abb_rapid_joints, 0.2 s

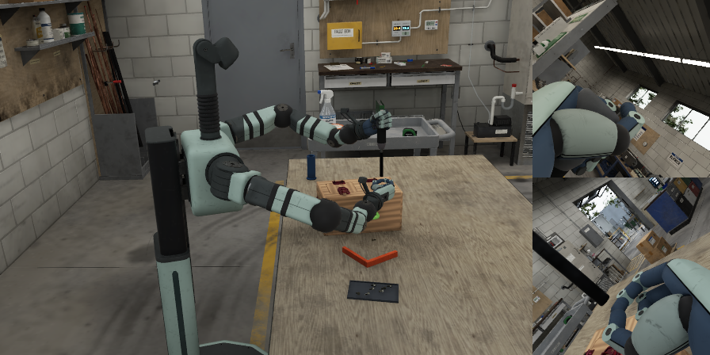R joints 77 46 73 94 -31 2 -6, 610 -64 238, 16 98 12, 99 -16 -2, 0, tips 15 36 89, 17 43 91, 5 38 53, -8 36 47. L joints 104 14 58 71 -47 2 21, 600 -111 466, -22 -93 31, -96 14 -26, 0, tips 33 -53 86, 16 -30 65, 5 -27 62, -7 -25 57. Torso joints 692. Base. Camera -135 -1635 892, 20 92 -34, 97 -23 -5
T_ROB_R: MoveAbsJ [77.1,46.1,72.5,93.6,-31.5,1.7,-5.8], vmax, fine, tool0;
T_ROB_R: g_MoveTo 0.0;
T_ROB_R: Set_thumb [14.8,36.0,88.9];
T_ROB_R: Set_index [17.2,42.7,90.6];
T_ROB_R: Set_middle [5.2,37.8,53.1];
T_ROB_R: Set_ring [-8.3,36.1,46.7];
T_ROB_L: MoveAbsJ [103.9,14.4,58.3,70.8,-47.2,2.2,21.2], vmax, fine, tool0;
T_ROB_L: g_MoveTo 0.0;
T_ROB_L: Set_thumb [32.7,-53.1,86.3];
T_ROB_L: Set_index [16.5,-30.2,65.4];
T_ROB_L: Set_middle [4.9,-27.1,61.9];
T_ROB_L: Set_ring [-7.4,-24.8,56.7];
Set_torso [691.6];
Set_base [0.0,0.0,0.0];

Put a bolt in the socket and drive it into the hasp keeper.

T_ROB_R: MoveAbsJ [77.1,46.1,72.5,93.7,-31.5,1.7,-5.8], vmax, fine, tool0;
T_ROB_R: Set_thumb [15.8,42.1,85.9];
T_ROB_R: Set_index [17.1,37.7,87.6];
T_ROB_R: Set_middle [5.2,37.8,53.0];
T_ROB_R: Set_ring [-8.3,35.4,47.4];
T_ROB_L: MoveAbsJ [104.2,14.4,58.2,70.9,-47.1,2.1,21.2], vmax, fine, tool0;
T_ROB_L: Set_thumb [28.3,-63.5,79.9];
T_ROB_L: Set_index [16.6,-36.2,42.5];
T_ROB_L: Set_middle [4.9,-38.1,44.9];
T_ROB_L: Set_ring [-5.8,-36.8,41.6];
Set_base [-0.1,0.2,0.0];
